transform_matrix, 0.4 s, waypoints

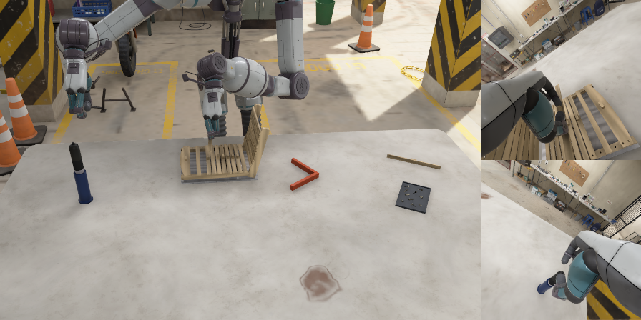R 341 -682 299, 5 0 -100, 91 -41 4, 14, tips 24 34 133, 26 83 135, 8 54 93. L 360 -271 128, 4 -1 -100, -95 31 -4, 5, tips 24 -39 133, 27 -73 136, 9 -56 79. Base. Camera 1711 -815 966, -75 37 -54, 44 90 0
right matrix: 0.413 0.909 0.047 0.341 0.911 -0.413 -0.005 -0.682 0.015 0.044 -0.999 0.299; gripper: 0.014; thumb: 0.024 0.034 0.133; index: 0.026 0.083 0.135; middle: 0.008 0.054 0.093
left matrix: -0.306 -0.951 0.037 0.360 -0.952 0.306 -0.008 -0.271 -0.004 -0.038 -0.999 0.128; gripper: 0.005; thumb: 0.024 -0.039 0.133; index: 0.027 -0.073 0.136; middle: 0.009 -0.056 0.079
base: 0.000 0.000 0.000

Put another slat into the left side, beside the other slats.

right matrix: 0.413 0.910 0.047 0.341 0.911 -0.413 -0.004 -0.682 0.016 0.044 -0.999 0.298; gripper: 0.015; thumb: 0.024 0.033 0.133; index: 0.025 0.083 0.136; middle: 0.009 0.054 0.092
left matrix: -0.251 -0.967 0.037 0.353 -0.968 0.251 -0.014 -0.298 0.004 -0.040 -0.999 0.063; gripper: 0.000; thumb: 0.025 -0.043 0.132; index: 0.028 -0.069 0.133; middle: 0.009 -0.055 0.078
